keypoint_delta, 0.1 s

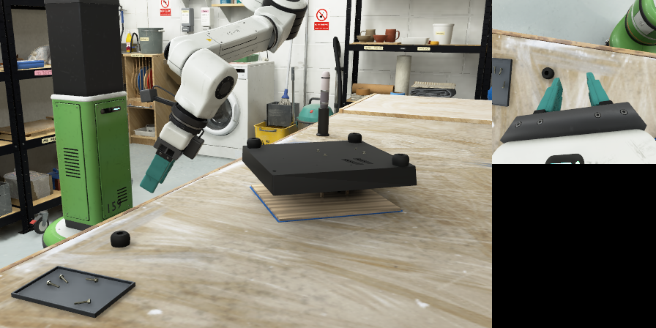R -174 274 922, -50 86 8, 13 -2 99, 48. Base. Camera 375, 0 26 97, 100 0 0

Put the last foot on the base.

R462513474525506473499508473
